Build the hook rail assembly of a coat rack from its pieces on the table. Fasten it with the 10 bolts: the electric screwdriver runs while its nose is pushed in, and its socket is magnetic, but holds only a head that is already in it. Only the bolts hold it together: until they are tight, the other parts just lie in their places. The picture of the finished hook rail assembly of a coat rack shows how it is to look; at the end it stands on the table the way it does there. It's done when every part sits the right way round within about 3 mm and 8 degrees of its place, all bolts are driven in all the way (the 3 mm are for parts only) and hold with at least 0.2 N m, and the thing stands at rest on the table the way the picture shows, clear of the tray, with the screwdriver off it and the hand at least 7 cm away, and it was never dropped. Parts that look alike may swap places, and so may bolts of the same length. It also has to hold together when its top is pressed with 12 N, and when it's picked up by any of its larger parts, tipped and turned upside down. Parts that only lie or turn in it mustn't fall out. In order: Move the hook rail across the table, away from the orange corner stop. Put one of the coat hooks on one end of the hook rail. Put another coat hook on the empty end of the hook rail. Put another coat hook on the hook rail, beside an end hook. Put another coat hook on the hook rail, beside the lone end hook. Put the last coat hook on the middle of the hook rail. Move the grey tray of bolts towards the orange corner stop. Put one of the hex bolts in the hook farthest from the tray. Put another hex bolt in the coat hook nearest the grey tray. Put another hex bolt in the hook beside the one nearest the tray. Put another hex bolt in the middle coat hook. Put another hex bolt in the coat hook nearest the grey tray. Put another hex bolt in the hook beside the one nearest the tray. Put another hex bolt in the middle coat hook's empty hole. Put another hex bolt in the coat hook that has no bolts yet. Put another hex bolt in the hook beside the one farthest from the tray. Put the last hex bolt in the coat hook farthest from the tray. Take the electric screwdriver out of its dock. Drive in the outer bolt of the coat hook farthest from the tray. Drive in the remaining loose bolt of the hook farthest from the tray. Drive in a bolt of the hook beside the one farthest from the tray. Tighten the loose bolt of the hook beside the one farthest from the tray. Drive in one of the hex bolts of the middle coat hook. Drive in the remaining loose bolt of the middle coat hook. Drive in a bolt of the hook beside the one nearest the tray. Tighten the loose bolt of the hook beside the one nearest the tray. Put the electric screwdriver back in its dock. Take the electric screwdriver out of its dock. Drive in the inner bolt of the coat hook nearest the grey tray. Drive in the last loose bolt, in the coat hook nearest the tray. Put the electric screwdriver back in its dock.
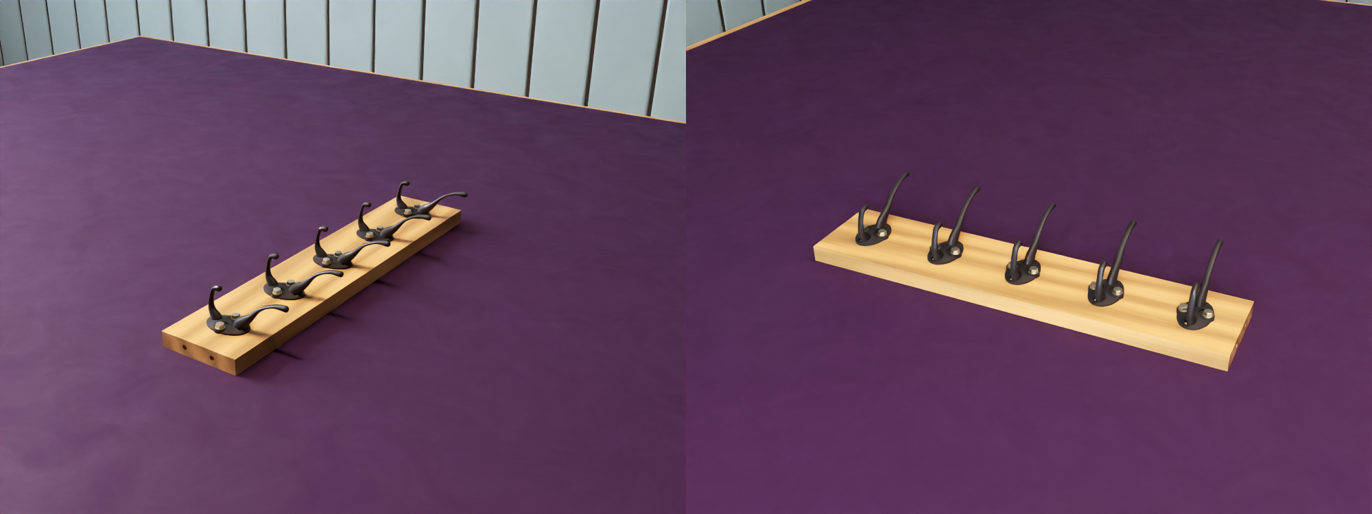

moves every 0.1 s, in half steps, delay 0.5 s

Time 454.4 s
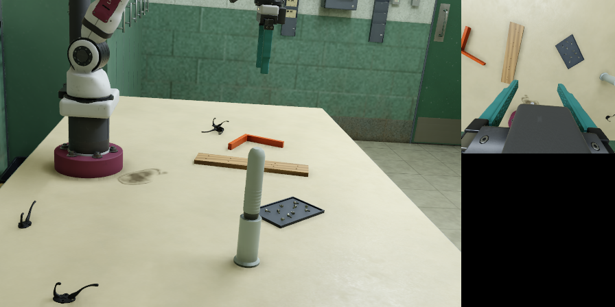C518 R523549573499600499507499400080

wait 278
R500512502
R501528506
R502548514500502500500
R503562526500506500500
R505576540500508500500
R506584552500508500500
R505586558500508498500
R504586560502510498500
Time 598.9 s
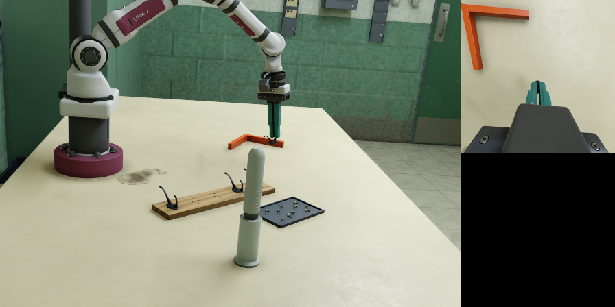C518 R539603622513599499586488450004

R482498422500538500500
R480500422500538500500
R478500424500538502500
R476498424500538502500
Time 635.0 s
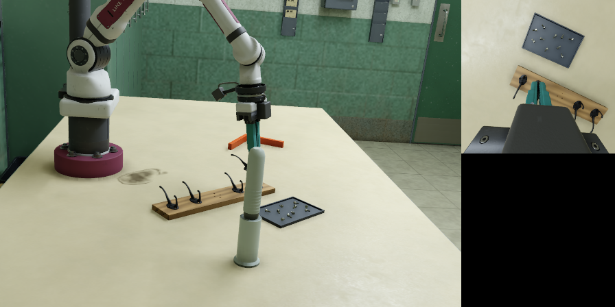C518 R522600550512599496448503415004

R477534493501510508500
R490528497
R496518500500500502500
R500510502
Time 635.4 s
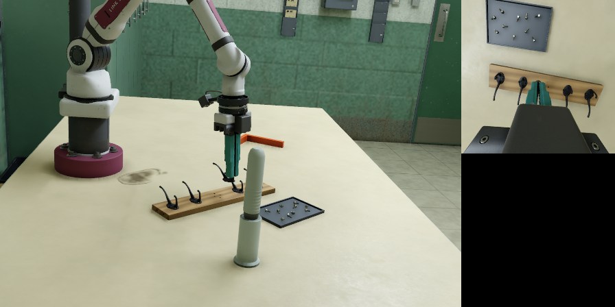C518 R509606542504600498428502430004

hold
hold
hold
hold
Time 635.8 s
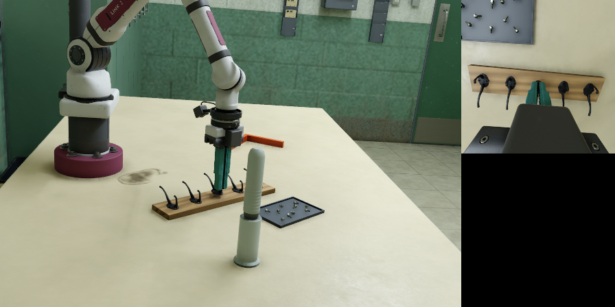C518 R504613540499600499424499435004

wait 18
R500502500
R500504498
R502504498
hold
R502504500
hold
R500502500
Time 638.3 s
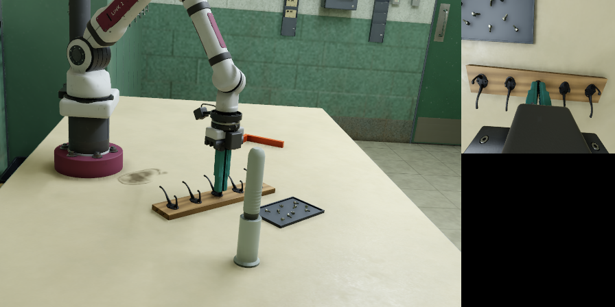C518 R504614541499600499424499435004

R500504498
hold
hold
R500506500
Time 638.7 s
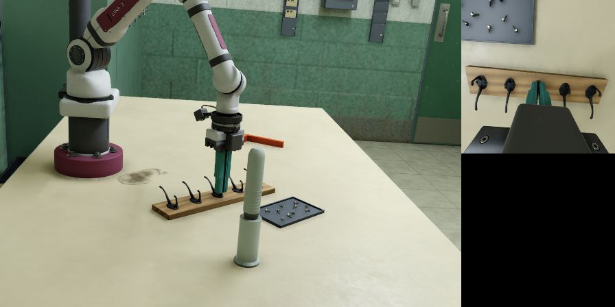C518 R505615540499600499424499435004

hold
hold
hold
hold
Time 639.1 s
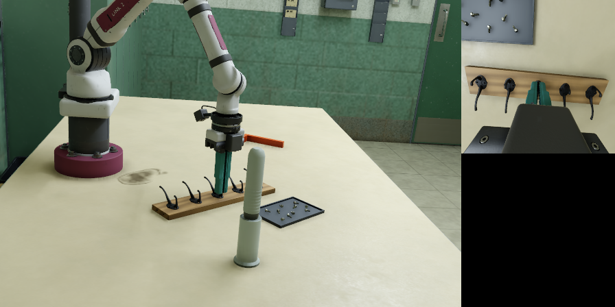C518 R505615540499600500424499435004

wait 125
R500506500500500500514
R500506500500500500511
hold
hold
hold
hold
R500494500
R500480500
R502466498500502500540
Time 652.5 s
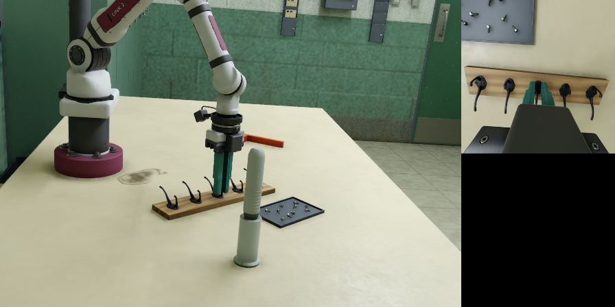C518 R505616540498600500424499435015

R510460497500510500540
R517464494500520500540
R521476493500528500540
R525486493500534500528
R527490493500536500500
